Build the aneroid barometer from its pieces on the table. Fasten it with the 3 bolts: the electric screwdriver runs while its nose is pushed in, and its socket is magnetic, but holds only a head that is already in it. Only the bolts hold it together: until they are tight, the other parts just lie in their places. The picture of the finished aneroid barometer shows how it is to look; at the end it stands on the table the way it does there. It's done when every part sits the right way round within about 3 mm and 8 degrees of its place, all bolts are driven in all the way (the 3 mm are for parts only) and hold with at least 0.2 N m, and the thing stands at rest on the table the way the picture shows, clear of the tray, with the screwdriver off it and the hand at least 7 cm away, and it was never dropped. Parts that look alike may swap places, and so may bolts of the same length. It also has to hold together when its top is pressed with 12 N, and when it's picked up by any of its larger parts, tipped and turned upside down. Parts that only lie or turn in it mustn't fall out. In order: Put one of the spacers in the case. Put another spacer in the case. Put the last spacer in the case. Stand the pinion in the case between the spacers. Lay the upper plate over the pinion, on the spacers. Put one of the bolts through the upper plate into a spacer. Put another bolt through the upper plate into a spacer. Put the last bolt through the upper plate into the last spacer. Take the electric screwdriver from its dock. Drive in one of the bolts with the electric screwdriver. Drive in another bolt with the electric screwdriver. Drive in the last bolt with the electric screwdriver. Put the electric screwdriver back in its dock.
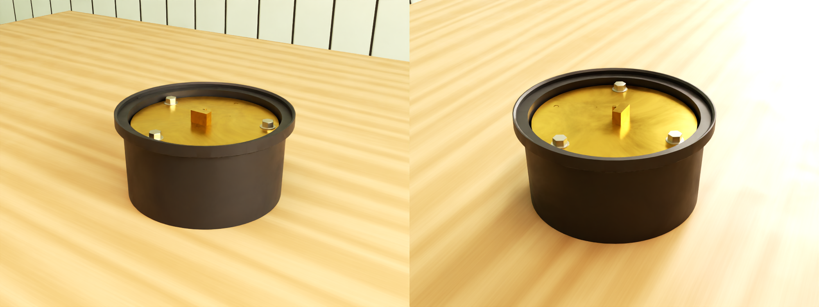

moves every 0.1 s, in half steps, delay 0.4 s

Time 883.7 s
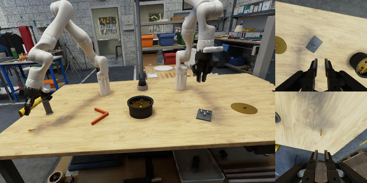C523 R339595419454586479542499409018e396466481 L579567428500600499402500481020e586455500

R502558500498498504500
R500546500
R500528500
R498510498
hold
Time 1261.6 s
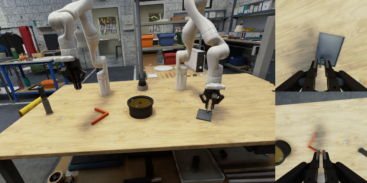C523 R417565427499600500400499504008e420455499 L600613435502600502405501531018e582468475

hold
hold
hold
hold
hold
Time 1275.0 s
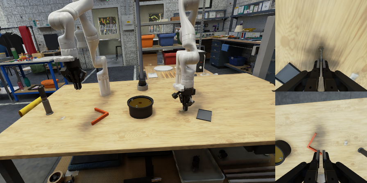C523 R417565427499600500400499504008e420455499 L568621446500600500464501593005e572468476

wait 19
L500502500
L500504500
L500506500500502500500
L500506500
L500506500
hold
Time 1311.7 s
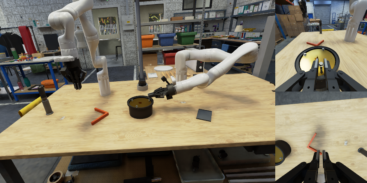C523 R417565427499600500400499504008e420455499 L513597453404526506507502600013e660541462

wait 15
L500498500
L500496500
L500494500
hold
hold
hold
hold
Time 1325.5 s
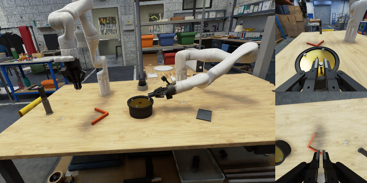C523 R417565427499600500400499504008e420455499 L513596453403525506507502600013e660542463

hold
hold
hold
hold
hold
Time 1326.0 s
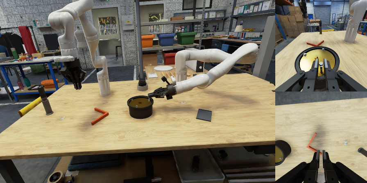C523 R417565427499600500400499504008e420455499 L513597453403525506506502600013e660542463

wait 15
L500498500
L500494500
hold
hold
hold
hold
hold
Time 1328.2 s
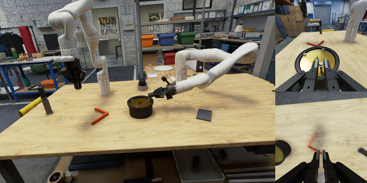C523 R417565427499600500400499504008e420455499 L513596453403525506507502600013e660542463

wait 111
L502500500
hold
L502502500
L500504500
L500504500
L500504500
L500506500
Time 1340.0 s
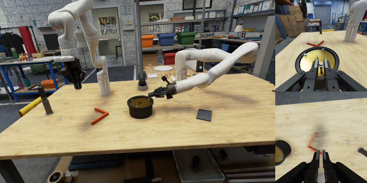C523 R417565427499600500400499504008e420455499 L513596453403525506507502600013e660542463

L500506500
L500506500
L500504500
L500506500
L500508500
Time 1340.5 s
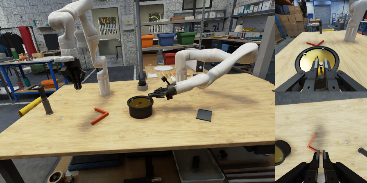C523 R417565427499600500400499504008e420455499 L513597453403525506507502600013e660543463

L498510500
L498510500
L500510500
L500510500
L498510500
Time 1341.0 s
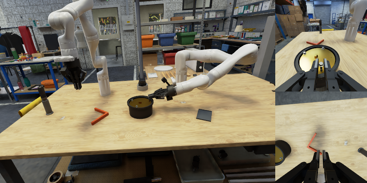C523 R417565427499600500400499504008e420455499 L513599453403525506507502600013e660545462

L498508500
hold
hold
hold
hold
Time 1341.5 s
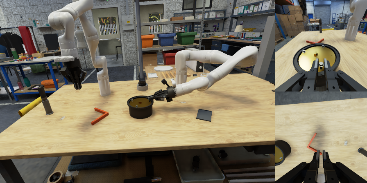C523 R417565427499600500400499504008e420455499 L513601453403525506507502600013e660547462

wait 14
L500500500500500500514
L500500500500500500505
hold
hold
hold
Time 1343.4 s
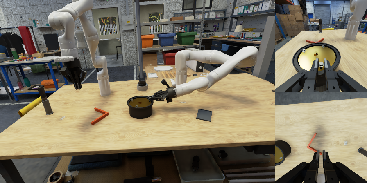C523 R417565427499600500400499504008e420455499 L513602453403525506507502600013e660547462

hold
hold
hold
hold
hold
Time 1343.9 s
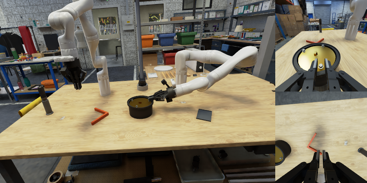C523 R417565427499600500400499504008e420455499 L513602453403525506507502600019e660547462

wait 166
R496498502500502500540
R485496508500506500540 L500496500
R465492516500510500540 L500490500
R441488527500518500532 L500484500
R423484536500524500500 L500480498500502500500
R414484541500528500500 L499480492500508498500
R412486542500528500500 L498482484500514496505
R412492542500528500500 L500486478501522494500
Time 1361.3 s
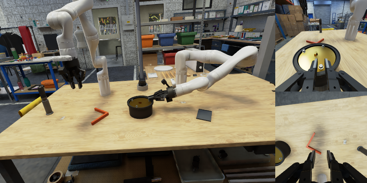C523 R412564429499600500400499510049e418454501 L513600453403525506507502600019e660546462

R414494541500528500500 L501492474501528492500e438440462
R414496541502528500500 L501498470499532490500e433460459
R412498542500528500500 L501502468499534490496
R412504540500528500500 L501506470499532490500
R412508540500528500500 L501510474499528490500
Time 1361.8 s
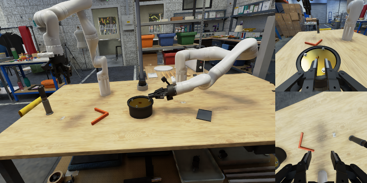C523 R392561438499600500405499532052e415452507 L513596450405528515516502599022e654533458

R412512538500528500500 L500514482499522494500
R412514540500528502500 L499518490500514496500
R412518542500528502500 L500516496
R414518543500528500500 L498508498
R418522541500526500500
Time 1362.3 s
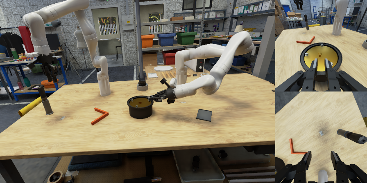C523 R366561450500600500418500558052e409453507 L514597442416536541544500590020e634526447

R427520534500524500500
R450516523500516500500
R473510513500508500500
R490502503500504502500
hold
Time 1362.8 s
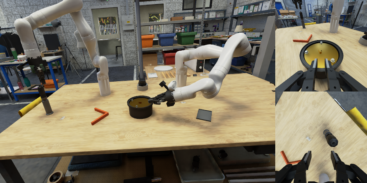C523 R343566460500600501435500576052e399456502 L514599441418537544547499588020e632527445

hold
hold
hold
hold
hold
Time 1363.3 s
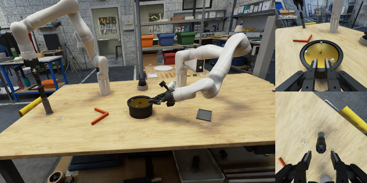C523 R338568462500600501440499580052e398457501 L514599441418537544547499588020e632527445

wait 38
R500508500
R500520498
R500538498500498500500
R498552500
R496556500
R496548500
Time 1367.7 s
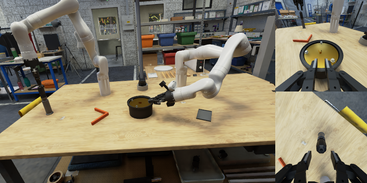C523 R338568462499600501440499580052e398457501 L514599441418537544547499588020e632527445

R498536500
R500526500
R500518500
R500510500
hold
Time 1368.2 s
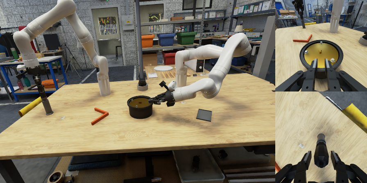C523 R337582462500600501440499580052e393460495 L514599441418537544547499588020e632527445

R500502500
hold
hold
hold
hold
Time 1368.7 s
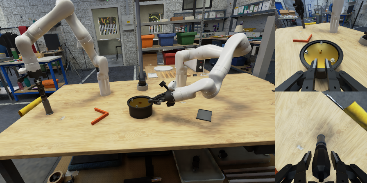C523 R337585462499600501439499580052e392461494 L514599441418537544547499588020e632527445

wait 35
R500500500500500500460
R500500500500500500460
R500500500500500500460
R500500500500500500460
R500500500500500500490
R500500500500500500490
R500500500500500500490
hold
hold
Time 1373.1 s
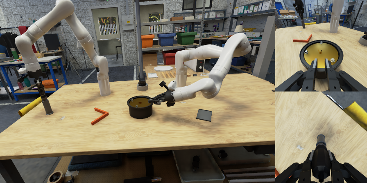C523 R337585462499600501439499580033e392461494 L514599441418537544547499588020e632527445

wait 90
L500502500
L502506502
L502510502
L502512502
L500510500
L500508500
L500508500
L500508500
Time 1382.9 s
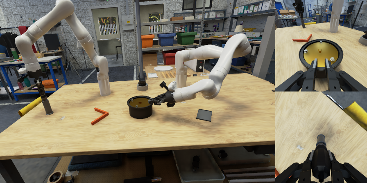C523 R337585462499600501439499580033e392461494 L514601441418537544547499588020e632528445

L500510500
hold
hold
L500508500
hold
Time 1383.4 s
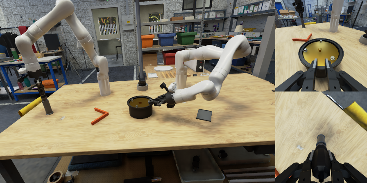C523 R337585462499600501439499580033e392461494 L514602441418537544548499588020e632530445

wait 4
Le514520502
hold
hold
hold
L500510500
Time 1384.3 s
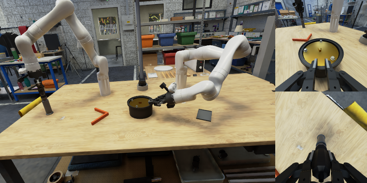C523 R337585462499600501439499580033e392461494 L514602441418537544548499588020e633531445

hold
hold
hold
hold
hold
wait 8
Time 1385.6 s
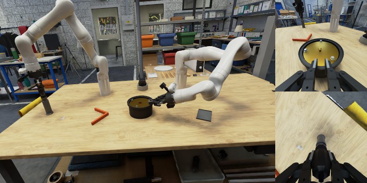C523 R337585462499600501439499580033e392461494 L514602441418537544548499588020e634532445

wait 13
R500498500
R500486500
R500468500
R500438500
R500412502
R498400500
R498400498
R508408495502498498500
R519416490500496500500
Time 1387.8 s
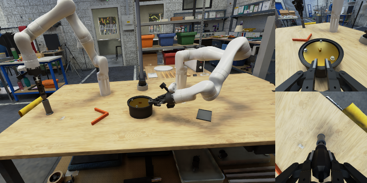C523 R337577462499600501439499580033e396458499 L514602441418537544548499588020e634532445

R544442477500492500500
R567468467500486500500
R584486461502482500500
R588490462502482500500
R593492464500482498500
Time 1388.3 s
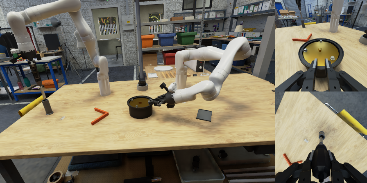C523 R340553461499600500438499578033e402454506 L514602441418537544548499588020e634532445

R595492466500482498500
R595492470500482500500
R595494470500482500500
R596498474500482498500
R596496478500482498500
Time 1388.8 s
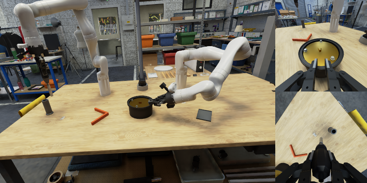C523 R363549452500600501426499568033e411452511 L514602441418537545548499588020e633532445

R599498483500482500500
R599498485500482500500
R599500489500482500500
R599500489500482500500
R600502493500482500500
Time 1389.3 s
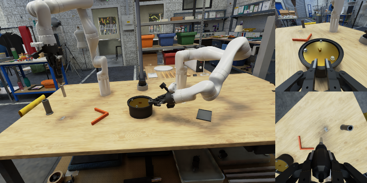C523 R388549445500600501416499555033e416450516 L514602441418537545548499588020e633532445

R599506499502482498500
R599506503500482498500
R599506505500482498500
R599508507500482500500
R600510509500482500500
